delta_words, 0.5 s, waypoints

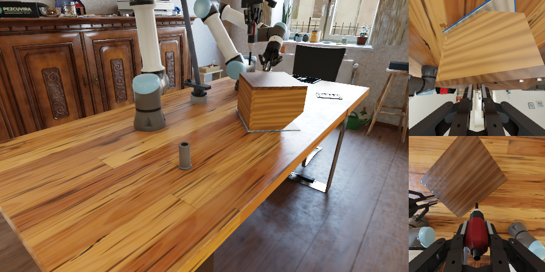R 209 67 1232, 0 100 0, -59 0 -80, 30. L 328 258 1385, -34 62 -71, 90 0 -44, 13. Camera 489, 0 43 90, 100 -1 0

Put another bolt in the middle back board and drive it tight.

R right 10 away 10 close 10 L right 2 up 7 away 2
